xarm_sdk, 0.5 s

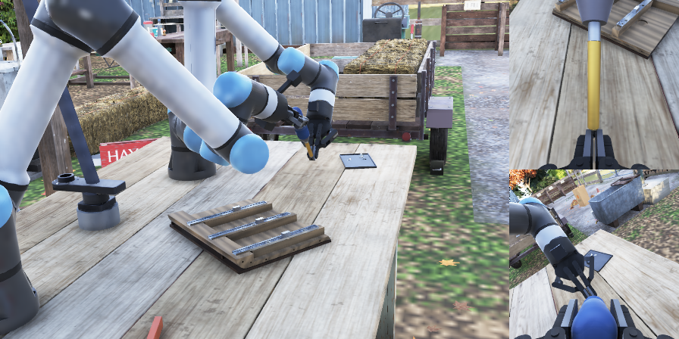R 448 236 230, 27 88 -39, 81 -43 -41, 31. L 450 403 93, 0 -70 -71, -100 0 0, 2. Camera 804 -1100 524, -32 90 -30, 95 32 -5
right.set_servo_cartesian([448.1, 235.6, 229.9, -133.5, -55.5, 21.2])
right.set_gripper_position(313)
left.set_servo_cartesian([450.0, 403.3, 92.8, 179.8, -44.6, -89.8])
left.set_gripper_position(18)

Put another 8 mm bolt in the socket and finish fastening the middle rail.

right.set_servo_cartesian([448.2, 236.4, 228.8, -133.0, -55.4, 20.8])
right.set_gripper_position(0)
left.set_servo_cartesian([449.3, 402.2, 92.8, 180.0, -45.2, -89.9])
left.set_gripper_position(167)
